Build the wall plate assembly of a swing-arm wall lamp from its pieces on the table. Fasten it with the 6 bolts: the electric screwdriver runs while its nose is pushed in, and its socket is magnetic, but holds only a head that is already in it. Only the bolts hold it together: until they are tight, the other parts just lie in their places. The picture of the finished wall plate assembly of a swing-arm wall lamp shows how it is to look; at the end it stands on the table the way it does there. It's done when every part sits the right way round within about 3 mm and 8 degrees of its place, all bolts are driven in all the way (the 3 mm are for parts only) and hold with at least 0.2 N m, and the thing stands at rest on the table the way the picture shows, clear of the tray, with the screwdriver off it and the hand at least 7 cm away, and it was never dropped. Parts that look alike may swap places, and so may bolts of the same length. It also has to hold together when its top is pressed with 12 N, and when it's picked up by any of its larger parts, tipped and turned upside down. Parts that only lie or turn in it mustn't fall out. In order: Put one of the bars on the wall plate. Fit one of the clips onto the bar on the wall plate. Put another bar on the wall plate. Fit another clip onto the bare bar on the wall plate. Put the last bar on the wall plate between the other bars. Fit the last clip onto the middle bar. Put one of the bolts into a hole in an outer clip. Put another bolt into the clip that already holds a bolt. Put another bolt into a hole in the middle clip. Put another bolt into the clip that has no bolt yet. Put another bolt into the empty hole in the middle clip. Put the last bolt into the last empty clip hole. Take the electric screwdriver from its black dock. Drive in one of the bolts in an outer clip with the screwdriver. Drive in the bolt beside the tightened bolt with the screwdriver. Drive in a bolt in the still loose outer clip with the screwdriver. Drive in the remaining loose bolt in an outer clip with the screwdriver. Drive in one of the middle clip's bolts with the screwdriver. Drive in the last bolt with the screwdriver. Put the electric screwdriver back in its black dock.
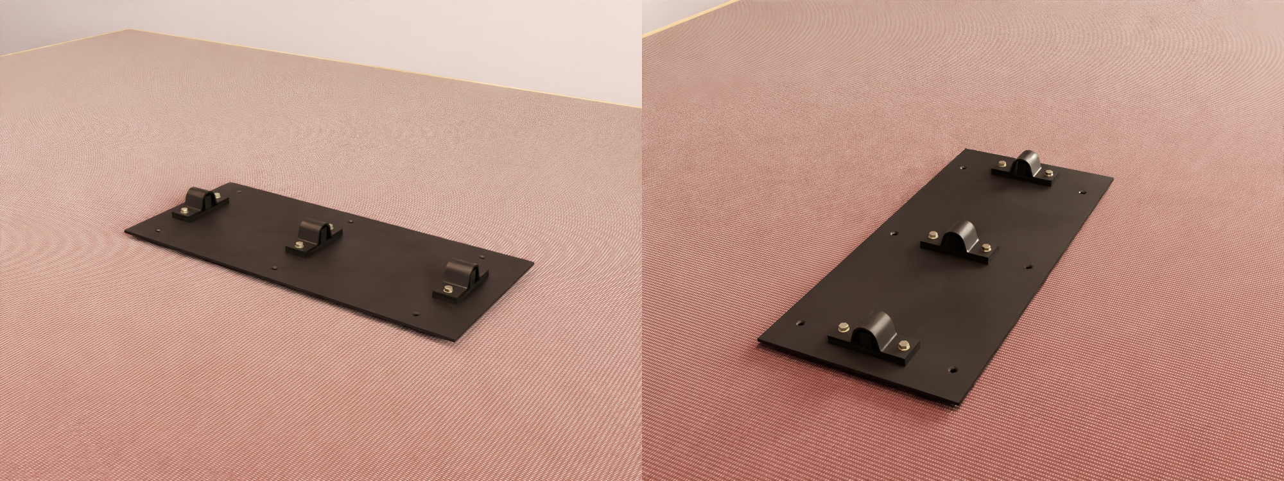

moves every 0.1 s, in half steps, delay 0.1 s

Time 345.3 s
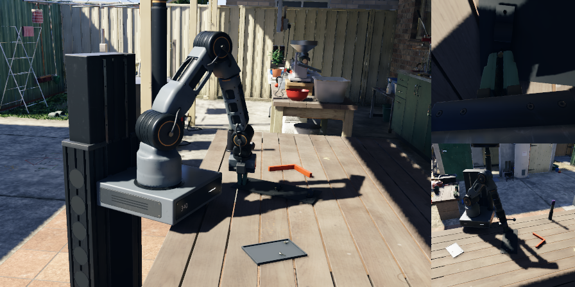C514 R532637637506596527598500480006e501512602

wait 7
R500502500
R500508500
R500510500e498512499
hold
hold
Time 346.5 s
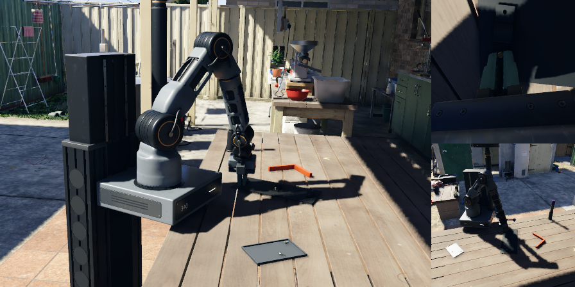C514 R532638637506596527598500480006e501513602

hold
hold
hold
hold
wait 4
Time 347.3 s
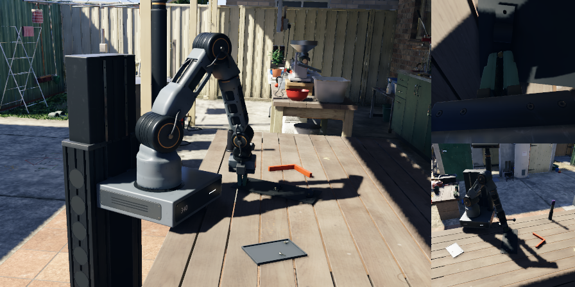C514 R532638637506596527598500480006e501513601

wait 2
R500502500
R500498500
R500494500e505492503
hold
